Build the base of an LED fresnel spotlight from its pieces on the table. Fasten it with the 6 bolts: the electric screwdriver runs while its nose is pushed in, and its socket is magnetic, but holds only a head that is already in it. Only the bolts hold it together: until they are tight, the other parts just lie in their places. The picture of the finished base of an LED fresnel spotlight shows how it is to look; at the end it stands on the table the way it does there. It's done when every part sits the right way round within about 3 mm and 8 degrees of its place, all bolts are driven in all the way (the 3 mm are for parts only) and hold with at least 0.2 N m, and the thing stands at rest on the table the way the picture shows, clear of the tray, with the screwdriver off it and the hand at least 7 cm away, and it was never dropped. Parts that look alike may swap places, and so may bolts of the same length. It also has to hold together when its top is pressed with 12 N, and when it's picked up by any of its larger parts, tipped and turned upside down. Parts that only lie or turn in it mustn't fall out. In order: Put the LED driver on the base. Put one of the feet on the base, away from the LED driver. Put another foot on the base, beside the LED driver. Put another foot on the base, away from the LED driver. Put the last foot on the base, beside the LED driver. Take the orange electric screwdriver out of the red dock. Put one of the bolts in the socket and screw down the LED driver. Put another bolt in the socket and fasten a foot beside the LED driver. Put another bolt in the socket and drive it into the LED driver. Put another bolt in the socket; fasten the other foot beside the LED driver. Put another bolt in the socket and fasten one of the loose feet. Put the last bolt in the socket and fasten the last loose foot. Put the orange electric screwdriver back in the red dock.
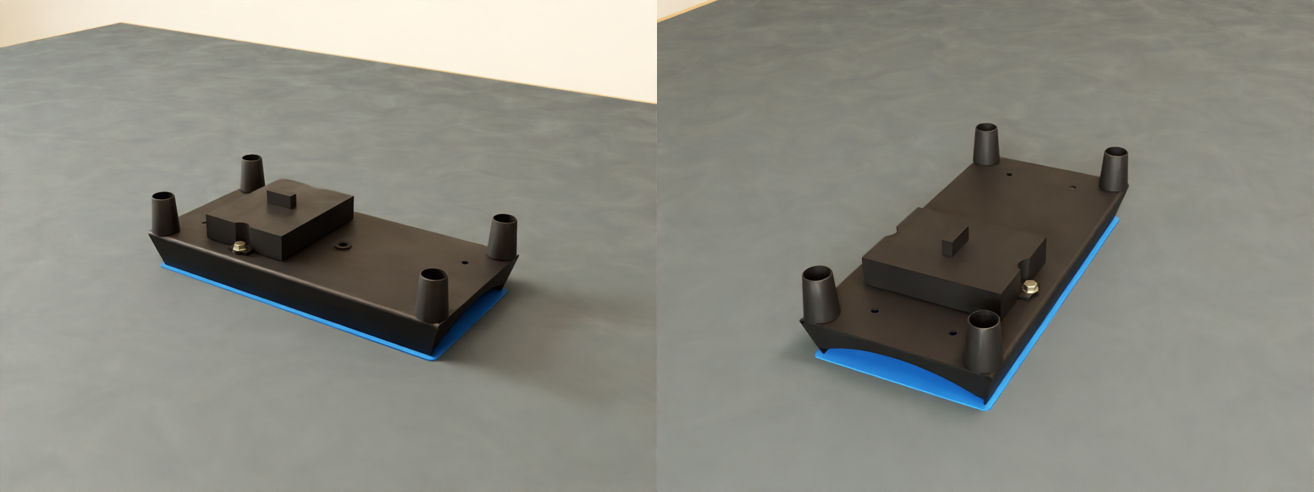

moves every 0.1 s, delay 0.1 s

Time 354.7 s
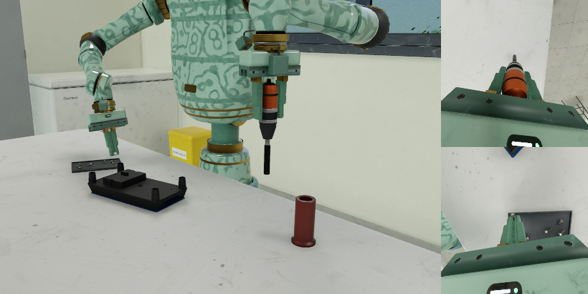C515 R423586563526592469413508451002e389508642 L524539464500600500593500538037e585495502

R528489487468494478500 L468494535500490500500
R525490487470495481500 L471495532501491501500
R523490485470496482500e536540520 L470495532501491501500
R524490483469497482500 L467495534501490501500
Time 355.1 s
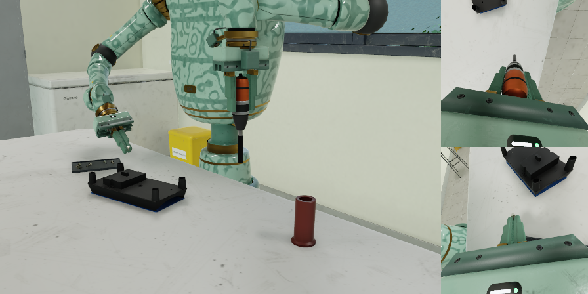C515 R434582558553559439421507438002e395518655 L511538479501600500587499550037e581487496

R521490484473498485500 L464495536500490501500
R518490484479500489500 L461495538500490501500
R514492487488500493500 L461495538500489500500
R509495492495500497500 L463496538501489500500
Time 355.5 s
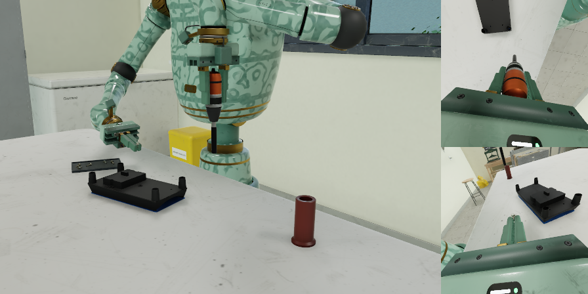C515 R443578551563524426424500435002e411534657 L496536494501600499578500563037e568495491

R505497496 L465496538501489501500e454513491
L465495539501489501500
L464494539500489500500
L463494539500489500500
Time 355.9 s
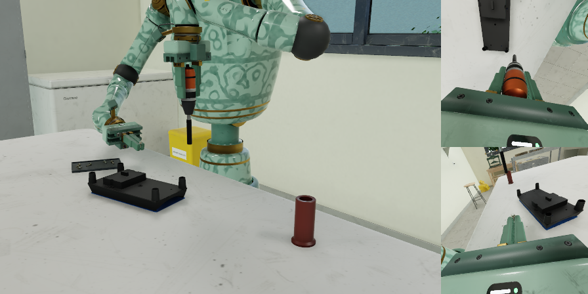C515 R444577549563522426424499435002e414536656 L481535511501600500567500574037e548500487

L463495539501489501500e445500501
R500500501 L464497537501489501500
L464498537501489501500
L463498538500489501500e447497513
